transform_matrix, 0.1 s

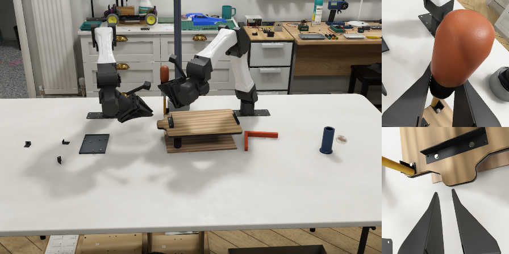R 319 -114 129, -29 63 -72, 95 9 -30, 17. L 245 -65 209, -59 -69 -41, -77 64 3, 29. Camera 1876 -40 835, -90 5 -44, 5 100 0
right matrix: 0.121 0.951 -0.285 0.319 0.772 0.090 0.629 -0.114 0.624 -0.296 -0.723 0.129; gripper: 0.017
left matrix: -0.244 -0.766 -0.594 0.245 -0.337 0.642 -0.689 -0.065 0.909 0.033 -0.415 0.209; gripper: 0.029

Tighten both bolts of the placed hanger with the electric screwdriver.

left matrix: -0.240 -0.766 -0.596 0.245 -0.339 0.641 -0.689 -0.065 0.910 0.037 -0.413 0.209; gripper: 0.019
